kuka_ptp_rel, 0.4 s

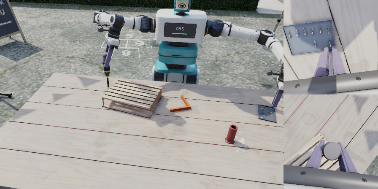R joints 119 68 -102 108 -95 104 -84, 451 -420 264, 18 -29 -94, -86 -50 0, 36. L joints 54 82 -63 75 -92 80 -110, 391 610 43, 0 0 -100, -98 19 1, 10. Torso joints 317. Base. Camera 1634 -20 875, -82 -13 -56, -15 99 0

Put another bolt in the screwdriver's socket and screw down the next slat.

R: PTP_REL {A1 -0.62, A2 0.66, A3 -0.21, A4 1.05, A5 -0.47, A6 -0.58, A7 0.52}
R: GRIP(20.3)
